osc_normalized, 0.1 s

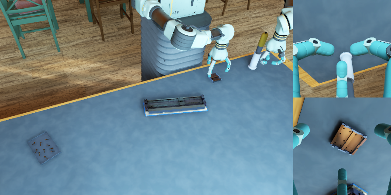R 344 112 56, 0 0 -100, 100 2 0, 109, tips 0 -63 147, 54 31 147, -54 31 147. L 480 332 140, 0 0 -100, 7 -100 0, 27, tips 0 22 132, 19 -11 132, -19 -11 132. Base. Camera 1216 -636 986, -63 24 -73, 36 93 0

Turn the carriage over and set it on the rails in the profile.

[0.001, 0.000, -0.033, 0.000, 0.000, 0.000, -0.21, 0.000, 0.039, 0.000, -0.044, -0.025, 0.000, 0.044, -0.025, 0.000, 0.000, 0.000, 0.000, 0.000, 0.000, 0.000, 0.61, 0.000, 0.000, 0.000, 0.000, 0.000, 0.000, 0.000, 0.000, 0.000, 0.000, 0.000, 0.000]
